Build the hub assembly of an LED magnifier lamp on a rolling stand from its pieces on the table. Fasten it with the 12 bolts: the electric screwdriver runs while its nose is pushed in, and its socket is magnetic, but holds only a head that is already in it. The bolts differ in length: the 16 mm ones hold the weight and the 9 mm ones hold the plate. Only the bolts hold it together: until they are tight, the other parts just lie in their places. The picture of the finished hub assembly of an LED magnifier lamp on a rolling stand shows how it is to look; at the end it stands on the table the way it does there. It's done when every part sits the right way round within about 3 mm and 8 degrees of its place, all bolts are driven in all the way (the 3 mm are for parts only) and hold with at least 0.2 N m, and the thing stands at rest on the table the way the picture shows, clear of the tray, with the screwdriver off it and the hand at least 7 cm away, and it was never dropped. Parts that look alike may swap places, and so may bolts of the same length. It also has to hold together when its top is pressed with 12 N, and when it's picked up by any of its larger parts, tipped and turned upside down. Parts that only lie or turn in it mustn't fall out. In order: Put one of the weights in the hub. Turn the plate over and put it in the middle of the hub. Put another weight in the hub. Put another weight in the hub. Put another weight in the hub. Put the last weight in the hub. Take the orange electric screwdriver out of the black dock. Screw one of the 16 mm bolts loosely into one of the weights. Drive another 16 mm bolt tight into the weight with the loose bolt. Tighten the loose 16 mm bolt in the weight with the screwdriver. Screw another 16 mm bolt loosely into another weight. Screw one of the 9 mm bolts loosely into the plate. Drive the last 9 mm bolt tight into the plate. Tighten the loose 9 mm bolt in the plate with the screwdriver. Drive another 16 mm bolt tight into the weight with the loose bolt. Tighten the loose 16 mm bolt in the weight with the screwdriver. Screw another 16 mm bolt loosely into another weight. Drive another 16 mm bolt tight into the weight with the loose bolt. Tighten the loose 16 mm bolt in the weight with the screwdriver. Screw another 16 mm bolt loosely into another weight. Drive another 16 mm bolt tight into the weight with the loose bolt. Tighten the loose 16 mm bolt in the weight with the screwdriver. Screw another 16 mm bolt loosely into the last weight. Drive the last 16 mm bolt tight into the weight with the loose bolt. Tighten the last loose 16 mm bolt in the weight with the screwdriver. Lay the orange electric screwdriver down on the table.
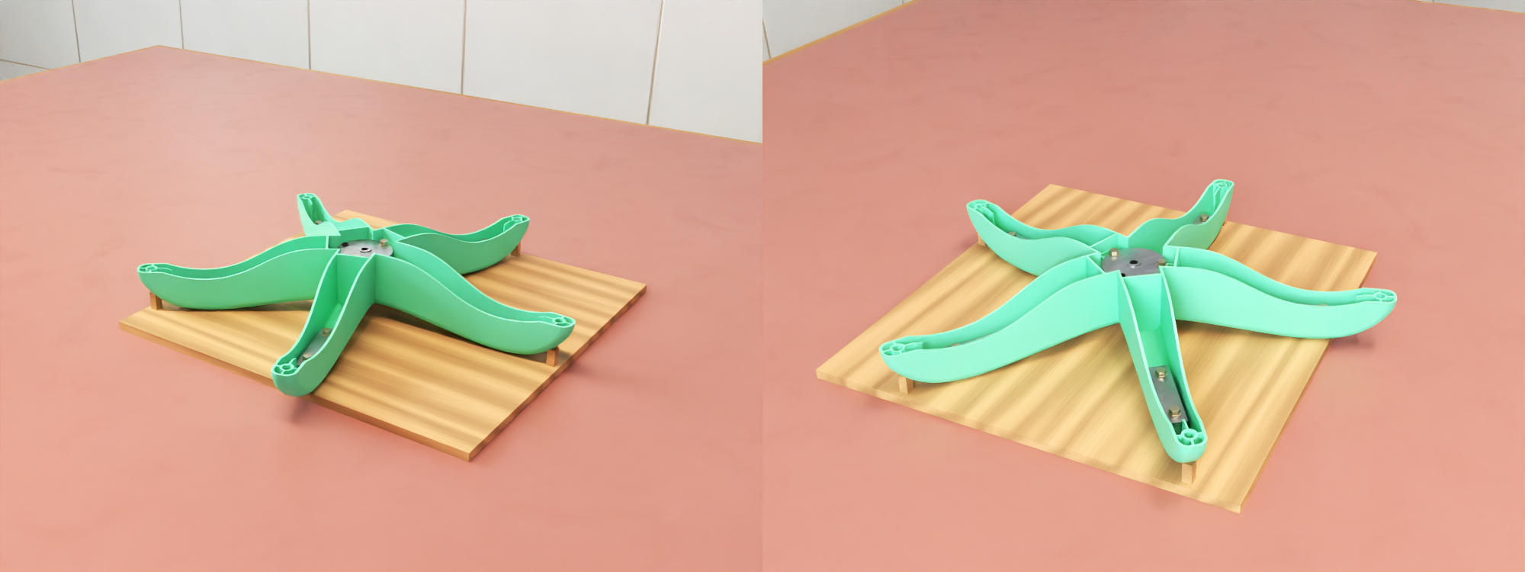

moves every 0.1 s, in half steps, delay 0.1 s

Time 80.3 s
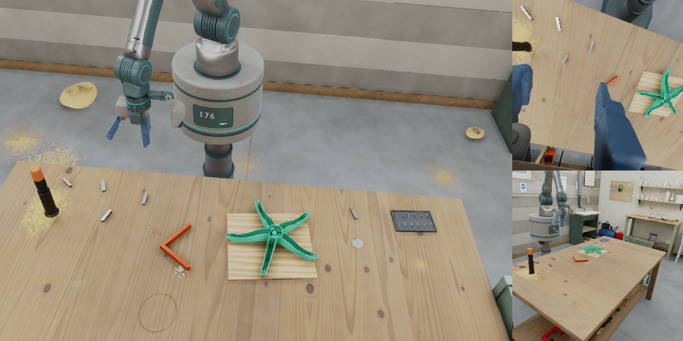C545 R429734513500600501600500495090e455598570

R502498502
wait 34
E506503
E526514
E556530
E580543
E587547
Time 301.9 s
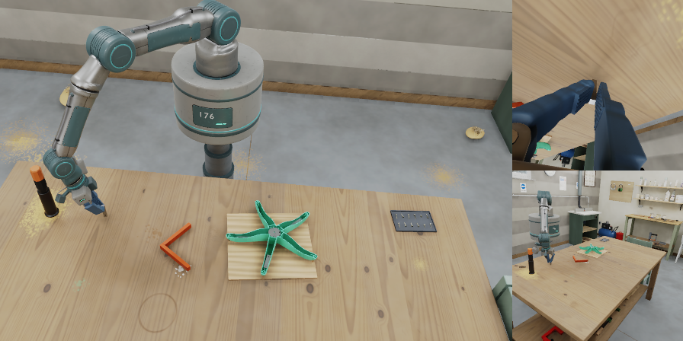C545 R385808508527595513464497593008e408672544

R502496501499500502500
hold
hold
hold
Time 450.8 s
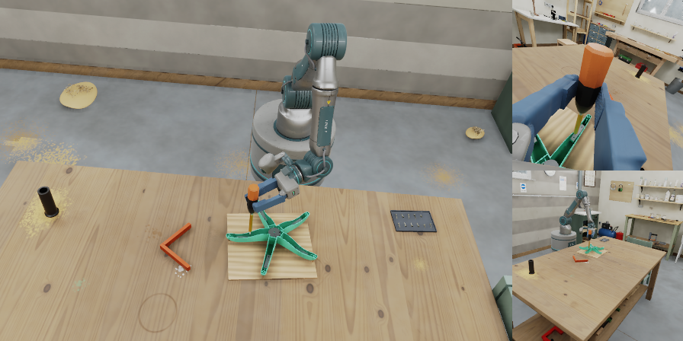C545 R508768491414525456454500589031e560665558

hold
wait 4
R499500502
R499506502
R498508499
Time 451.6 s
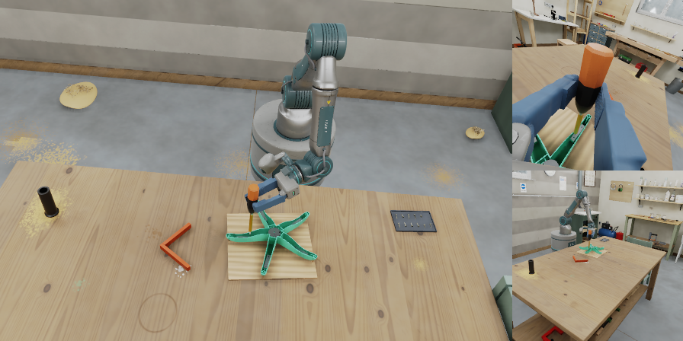C545 R508768491414525456454500589031e560665558

R498508499
R499508502
R500508504
R500506504
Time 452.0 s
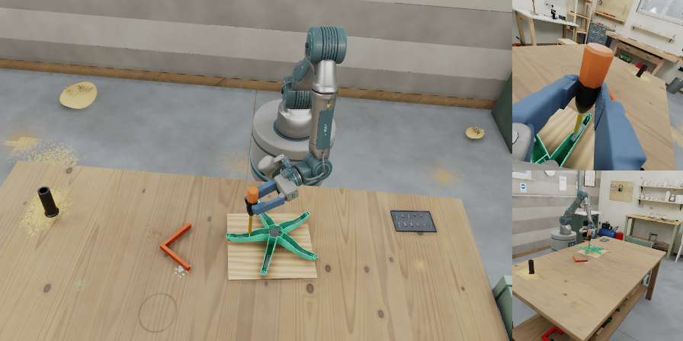C545 R508770490414525456454500589031e560667556

R501504503
R501502503
R502502501
R500502500
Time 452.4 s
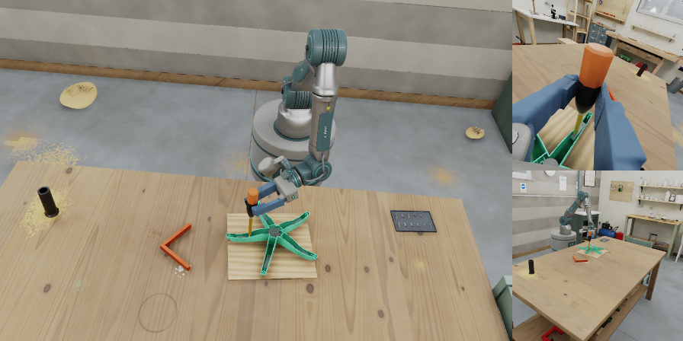C545 R508772491414525456454500589031e561668555

R500502500
R499500502
hold
R498498504
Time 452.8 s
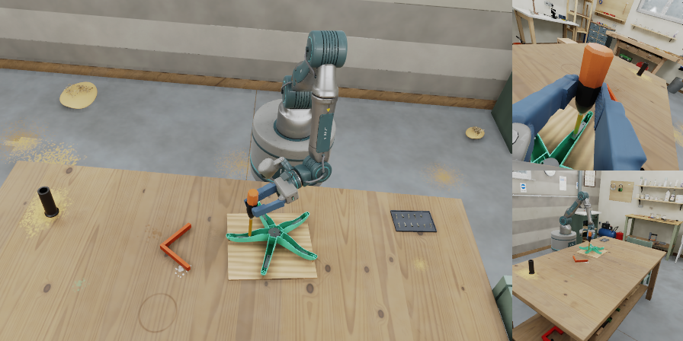C545 R508773490414525456454500589031e561668554

hold
R499500502499500502500
hold
hold
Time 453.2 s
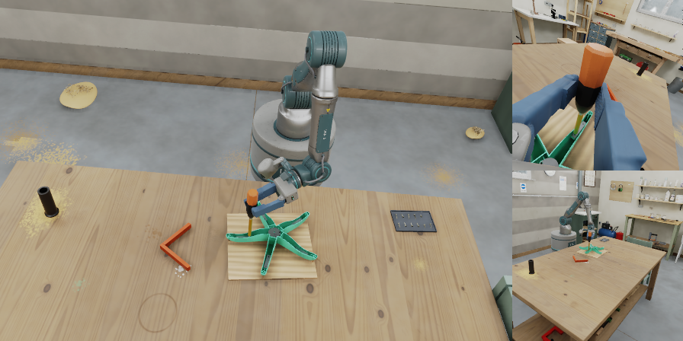C545 R508773491414525456454500589031e561669553

R501498503
R500500504
R500500504
R500498504
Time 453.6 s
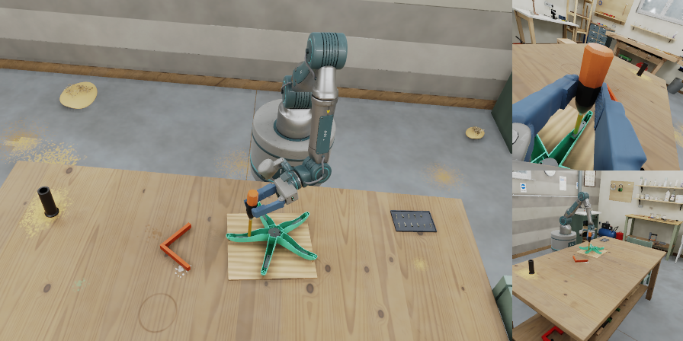C545 R508774491414525456454500589031e561669553

R499498506
R500498504
R501500503
hold
